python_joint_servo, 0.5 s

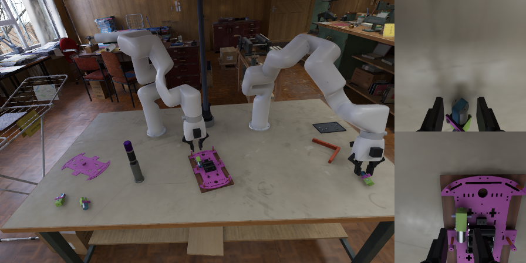R joints 44 0 -3 138 -2 42 -153, 374 -56 113, 1 -1 -100, -27 96 -1, 30. L joints -2 36 -41 114 60 39 93, 508 672 37, 28 -2 -96, 7 100 0, 40. Camera 1165 10 724, -83 -6 -55, -2 100 -8
right.servo_j([0.773, 0.003, -0.047, 2.401, -0.028, 0.741, -2.666])
right.gripper.move(0.030)
left.servo_j([-0.028, 0.635, -0.716, 1.987, 1.043, 0.681, 1.625])
left.gripper.move(0.040)

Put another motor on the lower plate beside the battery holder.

right.servo_j([0.773, 0.005, -0.047, 2.400, -0.028, 0.742, -2.666])
left.servo_j([-0.033, 0.641, -0.709, 1.984, 1.054, 0.675, 1.620])
left.gripper.move(0.000)
